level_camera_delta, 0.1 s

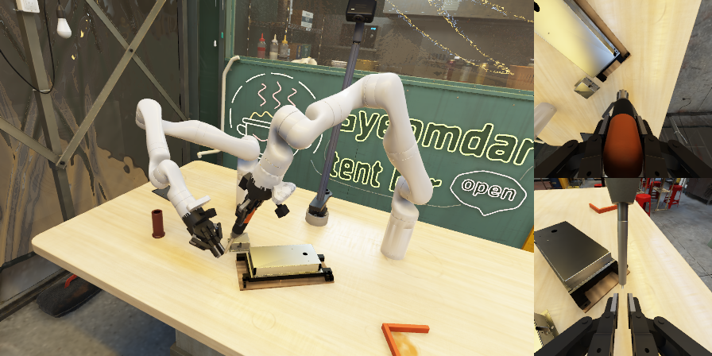R -109 634 805, 65 60 -46, -58 1 -82, 12. L -23 460 742, -32 92 24, -52 4 -85, 35. Camera 1484, 3 42 91, 100 -8 0

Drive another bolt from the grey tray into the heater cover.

R492495508500500500500 L514491499493501491491
